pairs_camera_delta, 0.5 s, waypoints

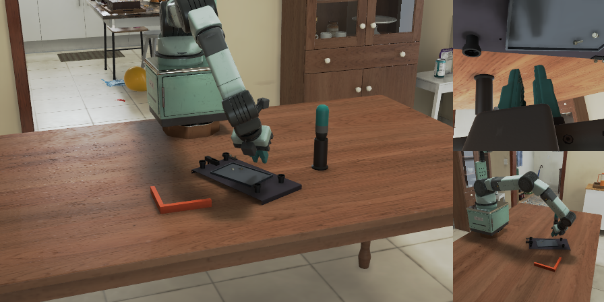R 92 15 1690, 26 52 81, -93 -10 36, 15. Camera 685, -1 -94 -35

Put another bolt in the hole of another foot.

position x=-26 y=-6 z=+27 rotation rx=+7.9 ry=-30.9 rz=-11.5
